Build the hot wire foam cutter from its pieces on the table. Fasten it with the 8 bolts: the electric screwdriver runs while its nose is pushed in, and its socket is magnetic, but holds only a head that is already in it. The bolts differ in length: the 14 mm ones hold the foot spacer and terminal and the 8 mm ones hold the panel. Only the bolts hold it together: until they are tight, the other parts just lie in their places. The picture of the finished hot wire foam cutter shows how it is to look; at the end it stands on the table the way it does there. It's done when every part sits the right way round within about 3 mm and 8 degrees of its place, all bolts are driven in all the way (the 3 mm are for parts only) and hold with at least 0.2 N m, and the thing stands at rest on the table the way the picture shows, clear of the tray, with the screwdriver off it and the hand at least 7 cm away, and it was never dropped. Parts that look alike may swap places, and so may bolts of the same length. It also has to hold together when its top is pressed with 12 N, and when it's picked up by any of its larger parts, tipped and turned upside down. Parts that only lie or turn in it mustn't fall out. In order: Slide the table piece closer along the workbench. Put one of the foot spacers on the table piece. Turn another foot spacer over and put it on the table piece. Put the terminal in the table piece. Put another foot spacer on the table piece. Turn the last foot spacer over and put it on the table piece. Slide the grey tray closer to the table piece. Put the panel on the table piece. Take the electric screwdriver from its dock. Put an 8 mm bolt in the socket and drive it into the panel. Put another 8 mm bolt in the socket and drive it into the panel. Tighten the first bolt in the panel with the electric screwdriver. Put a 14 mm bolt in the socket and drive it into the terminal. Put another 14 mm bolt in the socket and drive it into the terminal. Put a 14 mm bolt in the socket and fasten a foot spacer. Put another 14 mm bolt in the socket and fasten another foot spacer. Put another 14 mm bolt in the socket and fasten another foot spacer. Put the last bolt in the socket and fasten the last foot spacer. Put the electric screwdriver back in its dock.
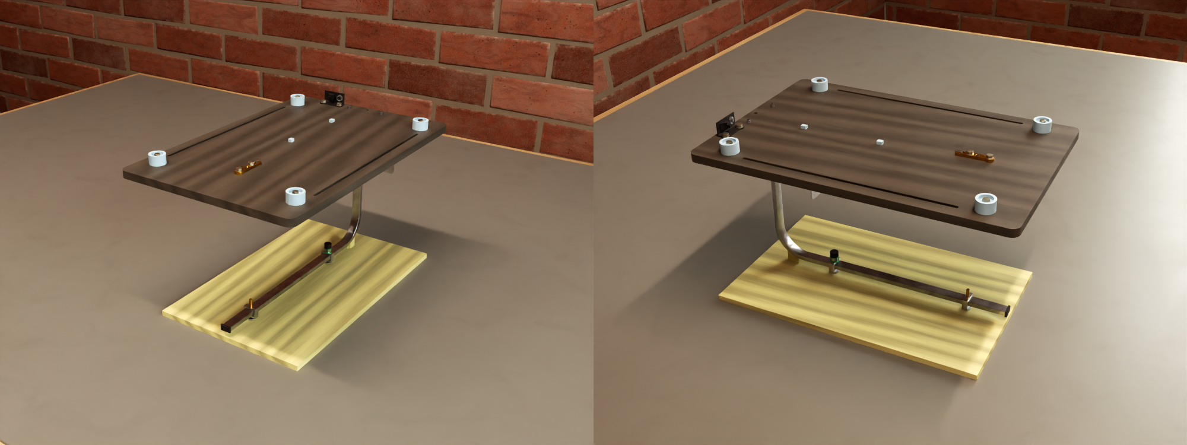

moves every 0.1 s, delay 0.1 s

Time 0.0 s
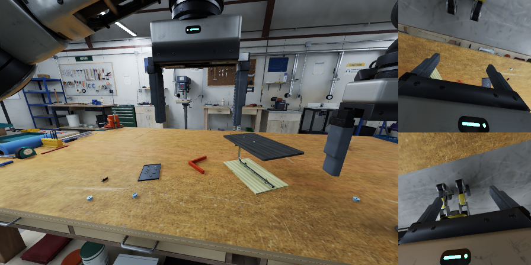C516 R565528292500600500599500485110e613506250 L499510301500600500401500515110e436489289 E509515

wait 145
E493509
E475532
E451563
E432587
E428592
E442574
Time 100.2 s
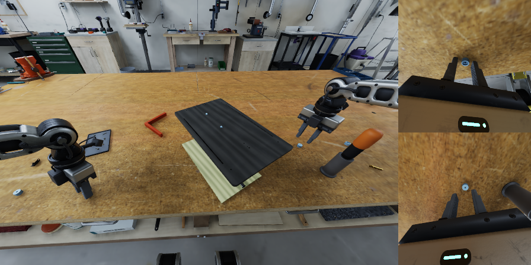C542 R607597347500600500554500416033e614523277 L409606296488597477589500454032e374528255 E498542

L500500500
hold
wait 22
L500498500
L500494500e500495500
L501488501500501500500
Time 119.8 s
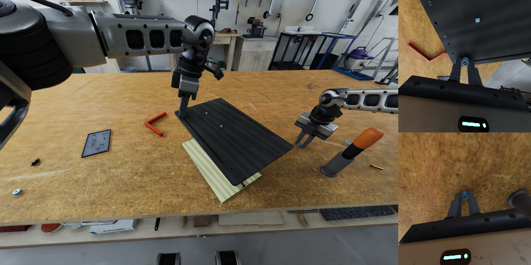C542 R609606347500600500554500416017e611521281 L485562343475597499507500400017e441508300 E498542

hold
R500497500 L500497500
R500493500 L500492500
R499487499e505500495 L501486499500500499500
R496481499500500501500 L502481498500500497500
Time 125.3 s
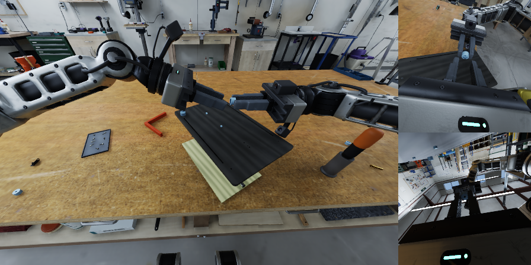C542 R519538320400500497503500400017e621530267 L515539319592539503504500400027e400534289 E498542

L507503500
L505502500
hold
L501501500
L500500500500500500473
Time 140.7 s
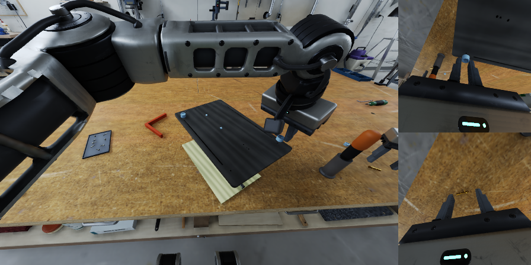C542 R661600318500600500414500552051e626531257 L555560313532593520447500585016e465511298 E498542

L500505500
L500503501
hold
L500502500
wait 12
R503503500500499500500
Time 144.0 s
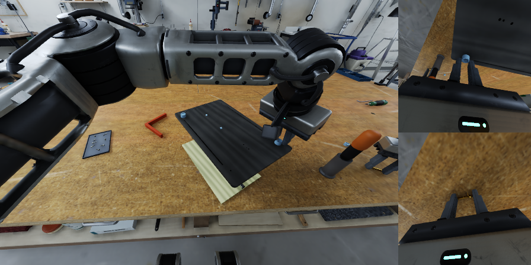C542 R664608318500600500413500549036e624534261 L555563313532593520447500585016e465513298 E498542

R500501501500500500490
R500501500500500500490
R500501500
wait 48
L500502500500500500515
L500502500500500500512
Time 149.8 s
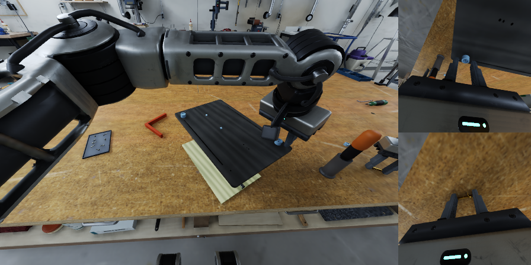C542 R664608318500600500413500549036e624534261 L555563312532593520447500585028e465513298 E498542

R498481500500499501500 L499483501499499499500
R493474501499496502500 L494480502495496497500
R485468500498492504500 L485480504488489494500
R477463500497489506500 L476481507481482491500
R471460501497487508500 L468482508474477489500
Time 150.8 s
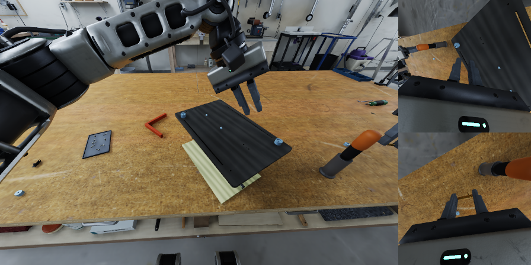C542 R643573318481598491403483515036e626526257 L531543319553583481419556520017e440518303 E498542

R466459499499485511500e496487506 L463481509463479500500
R467460499500485511500 L467483508468483502500
R470463500500486510500e494476506 L476488506477488502500
R471467500500487509500e492468505 L485492504484492502500
R467470500501487510500e492471502 L492497502491496501500
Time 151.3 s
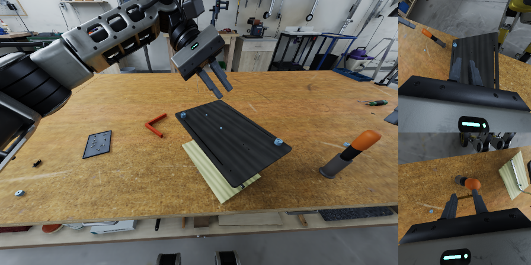C542 R626552318467593483407465489036e623519259 L515535323562566458422550463017e430522302 E498542

R461476500502487511500e494481501
R455486501502486512500
R449494501502486512500
R446498501502486512500e499500502
R446498500503487513500
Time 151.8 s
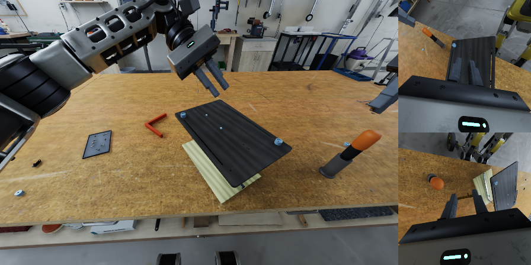C542 R602543318454586476422449465036e621510260 L513534324562564456422547459017e429523302 E498542

R447499500504488513500 L500500500
R447500501505488513500
R446499501505488513500e495498509
R446499502505488514500
R446499502505489514500
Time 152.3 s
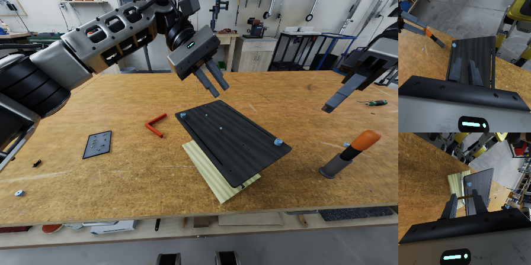C542 R574542318442576470446437445036e619509264 L513535324562564456422547459017e429523302 E498542

R446499502506489514500
R446499502507489514500e490498516
R446499502507490514500
R446498502507491514500
R446498501507491515500
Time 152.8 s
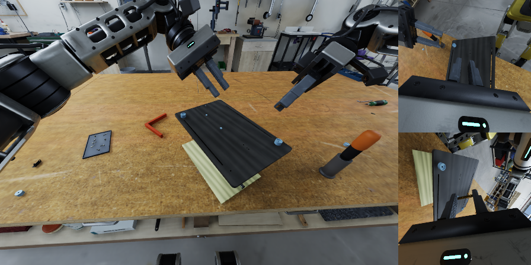C542 R545541319431563464475434429036e614509272 L514534324562564456422547459017e429523302 E498542

R447498501507491515500e485502520
R450499501507492514500
R461499501506494511500
R473499502505497508500
R486499502503499504500
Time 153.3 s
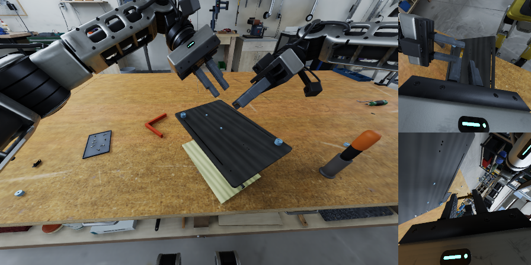C542 R521540319424551460501440420036e607510282 L514534324562564456422547459017e429523302 E498542

hold
hold
hold
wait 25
L501501499
L503504497
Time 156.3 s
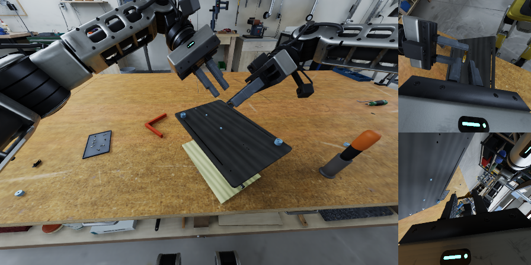C542 R518540319423550461503441419036e605511284 L514534324562564456422547459017e429523302 E498542

L506507496
L508509494501500500500
L509509494
L508508494
L506506496
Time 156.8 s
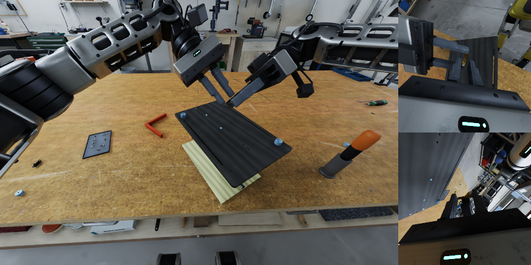C542 R518540319423550461503441419036e605511284 L517538321562565456422548459017e429525302 E498542

L504504497
L502502498
L501501499
hold
L500500500500500500483
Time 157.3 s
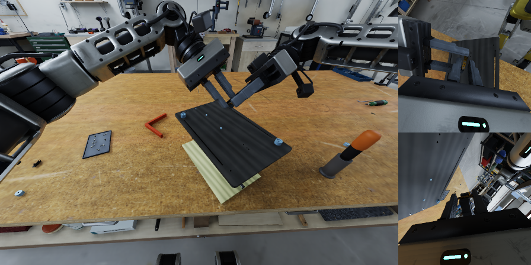C542 R518540319423550461503441419036e605511284 L519540320562565456422548459017e429526302 E498542

hold
hold
hold
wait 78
R500500500500500500514
hold
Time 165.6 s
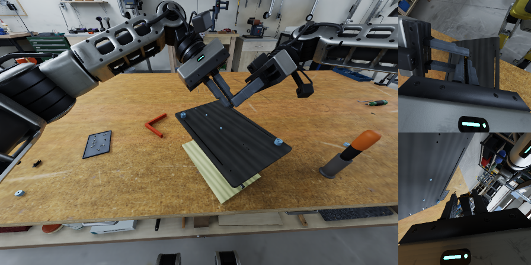C542 R518540319423550461503441419036e605511284 L519540320563565456422548459006e429526302 E498542

hold
R503498502 L499499501
R507496504 L497497502
R514493507 L495495503
R519491508499501499500 L494494504501499502500
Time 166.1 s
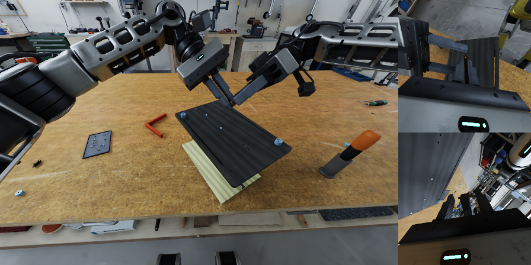C542 R520539320423550461503441419050e606511284 L518539320562565456422548459006e429525302 E498542

R527496510498504494500 L499502500504498509500
R534505510495507488500e504493492 L506512494508496517500e509477499
R541515510493510483500 L515522487512494525500
R545520510492513480500 L520529483515492531500
R548523510492515479500 L522532482517490533500
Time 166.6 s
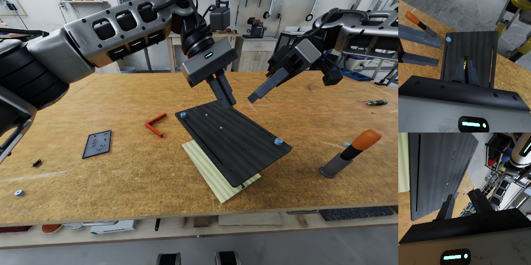C542 R535540325428559464486437424050e608508280 L520543318548581467415533459006e433516302 E498542

R549525510493516479483e507494489 L521530483519490532500
R548525509494517479500e508499490 L517524486516492526500
R548524509494518479500 L512517489512494518500
R549525510495520479500 L506509495507496509500
R548524510496520480500e509508492 L502503498502499503500
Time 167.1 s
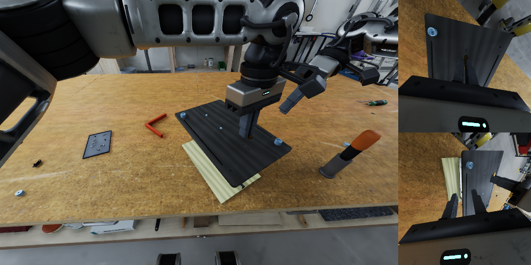C542 R561553330445580475441442444033e612508275 L529557310503600498413502450006e457503297 E498542

R548523510498521481500
R550524510498522482500e508511492
R550523510499522482500 L500500500500500500500
R549523510500522483500e507511493
R549521510502523483500 L500499500
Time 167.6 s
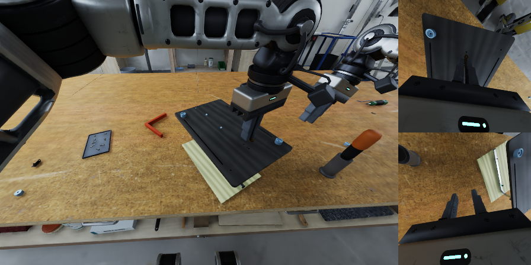C542 R588565335468594487409466477033e616512271 L530558310500600500414500449006e459502296 E498542

R550522510503523484500
R550521510505523485500e506510493
R550521509506523485500
R550521509507524486500
R549521510508524487500
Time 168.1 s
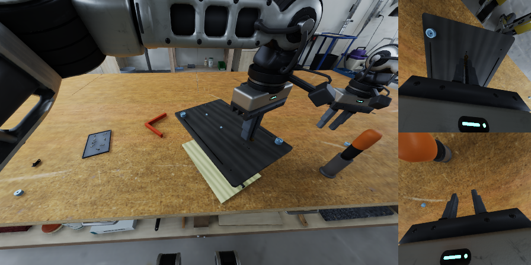C542 R614577340494600502402494518033e620517267 L530557310500600500414500449006e459502296 E498542

R549522511509524488500e504513498
R549522511510523488500
R549521510512523489500
R549521510513523489500
R548520510514522490500
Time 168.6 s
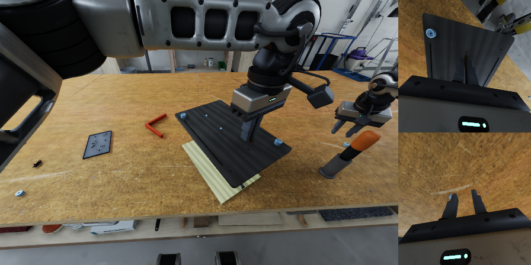C542 R641589346520597516419507559033e621524266 L530558310500600500414500449006e459502296 E498542

R546519511515521491500
R538515508513517493500
R527511506509512495500
R514505504505506497500
R505502502
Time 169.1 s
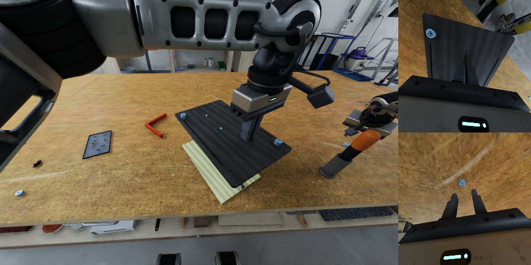C542 R663598350540588526445501583033e620529270 L530558310500600500414500449006e459502296 E498542

hold
hold
hold
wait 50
L500503500
L500507500
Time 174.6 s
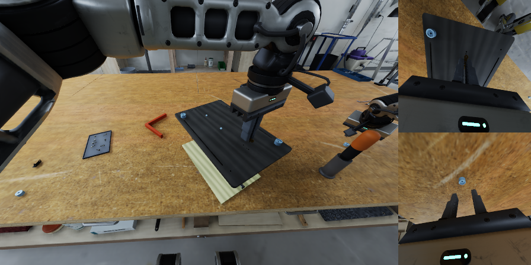C542 R664598350542587527446500584033e620529270 L530558310500600500414500449006e459502296 E498542

L500510500
L500510500
L500509500
L500507500
L500505500
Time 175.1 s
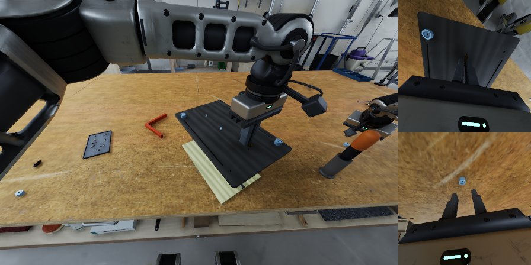C542 R664598350542587527446500584033e620529270 L530563310500600500414500449006e459504297 E498542

L500503500
L500502500
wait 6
L500501501
L500501500
L499501499
L500501499
L501501500
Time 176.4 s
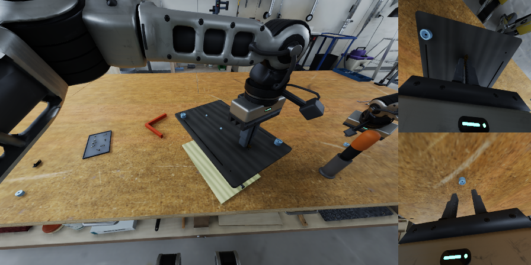C542 R664598350542587527446500584033e620529270 L530564310500600500414500449006e459505297 E498542

L501501501
L499501501
L499501500
L500501499
hold
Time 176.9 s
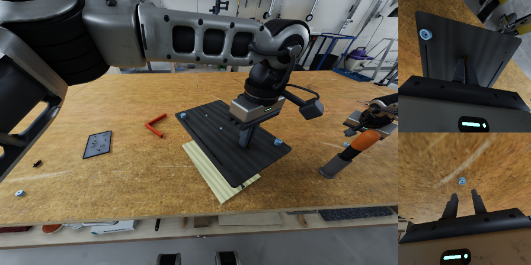C542 R664598350542587527446500584033e620529270 L530564310500600500414500449006e459505298 E498542

hold
hold
L500501499
hold
hold
L499501501
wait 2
L501501500
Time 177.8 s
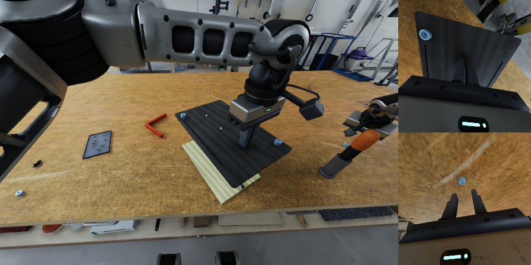C542 R664598350542587527446500584033e620529270 L530564310500600500414500449006e459505298 E498542

L501501501
L501501502
L500500501
L499500500
L500500500
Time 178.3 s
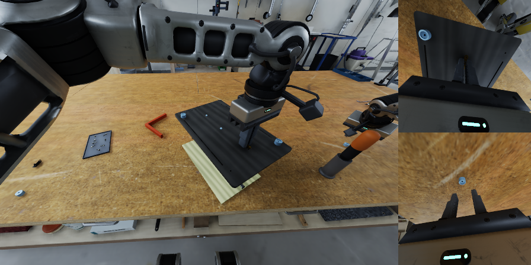C542 R664598350542587527446500584033e620529270 L530564310500600500414500449006e459505298 E498542

L502500500
L501500501
L499500502
L499500503
hold
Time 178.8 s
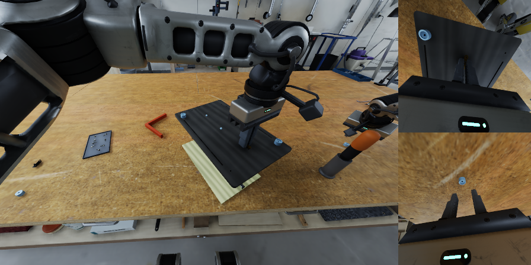C542 R664598350542587527446500584033e620529270 L530564310500600500414500449006e459505298 E498542

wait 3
L499501502
L500502501
L500503501
L500504501
L500503501
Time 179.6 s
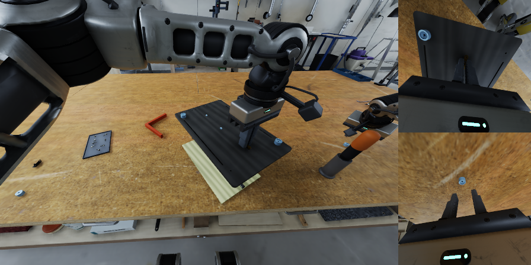C542 R664598350542587527446500584033e620529270 L530565310500600500414500449006e459505298 E498542

L500503501
hold
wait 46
R500502500
R500505500
R500510500
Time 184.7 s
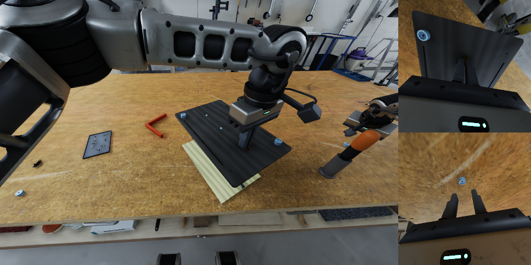C542 R664598350542587527446500584033e620529270 L530565310500600500414500449006e459506298 E498542

R500514501
R499516501
R499515501
R500512500
R500508500
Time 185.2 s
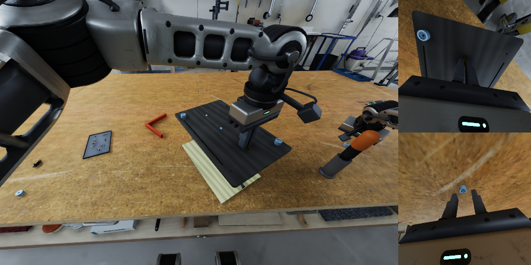C542 R664605351542587527446500584033e619532272 L530565310500600500414500449006e459506298 E498542

R500505500
hold
hold
R500500500500500500468
hold
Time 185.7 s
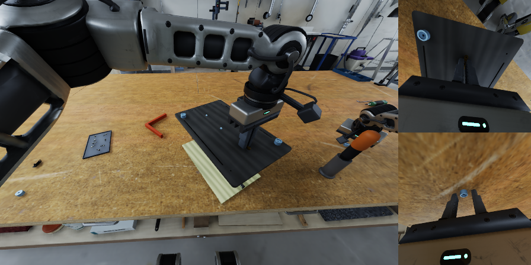C542 R664607350542587527446500584033e618533273 L530565310500600500414500449006e459506298 E498542

hold
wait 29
L500502501500500500514
L500502501500500500508
hold
hold
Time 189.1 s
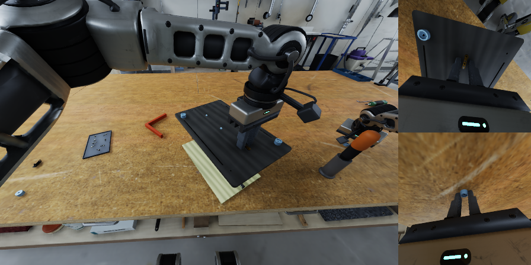C542 R664607350542587527446500584017e618533272 L530565310500600500414500449014e459506298 E498542

hold
R500497501 L500498500
R500492501 L500493500500499500500
R498485500 L499485500500498500500
R494480500500498500500 L496481500500495500518
R483479501499495501500 L485486499500485500500
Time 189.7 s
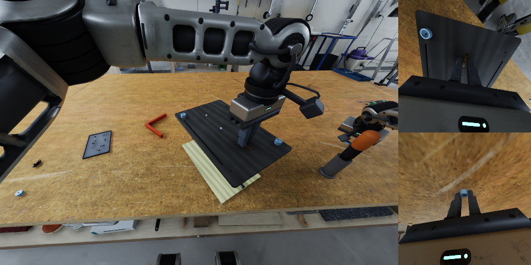C542 R663604350542587527446500584017e619532271 L530562310500600500415500448014e459504297 E498542

R470481502497491502500 L474493498500474500500
R459483504496488502500 L464500497500463500500e465485496
R453485505496485502500 L457504496500456500500
R451486505496484502500 L455506495500453500500
R450485506497484502500 L454507495500453500500
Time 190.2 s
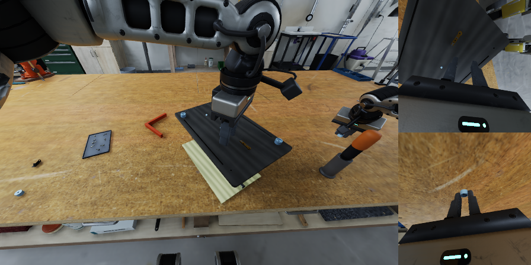C542 R647594352534589529432502573017e622527266 L515559309500600501452500412032e444497296 E498542

R450485507497484503500 L454507496499453500500
R450485507497484503500 L454507497499453500500e462488485
R449485507498484502500 L455507497500453500500
R449486505498484502500 L455506497500453500500
R449486505498484502500e494491508 L455506497500453500500
